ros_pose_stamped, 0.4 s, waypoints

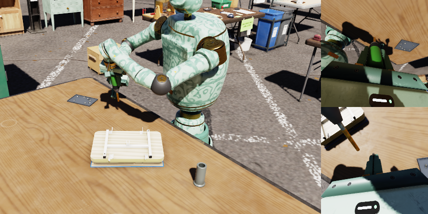R 441 -104 97, 48 56 -68, 73 -68 -4, 2. L 468 -4 220, -24 -29 -93, 70 -71 4, 33. Base. Camera 963 1350 849, -43 -77 -47, -89 46 6
right_pose: {position: {x: 0.4407, y: -0.1036, z: 0.0969}, orientation: {x: -0.844, y: -0.359, z: -0.357, w: 0.177}}
right_gripper: {position: 0.0017}
left_pose: {position: {x: 0.4681, y: -0.0043, z: 0.2202}, orientation: {x: 0.909, y: 0.370, z: -0.168, w: 0.090}}
left_gripper: {position: 0.0333}
base: {forward: 0.0000, left: 0.0000, turn_left: 0.000}

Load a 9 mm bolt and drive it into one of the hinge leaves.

right_pose: {position: {x: 0.4319, y: -0.0635, z: 0.0817}, orientation: {x: -0.828, y: -0.389, z: -0.367, w: 0.168}}
right_gripper: {position: 0.0000}
left_pose: {position: {x: 0.4682, y: -0.0040, z: 0.2211}, orientation: {x: 0.909, y: 0.370, z: -0.168, w: 0.090}}
left_gripper: {position: 0.0234}
base: {forward: -0.0001, left: -0.0002, turn_left: 0.000}
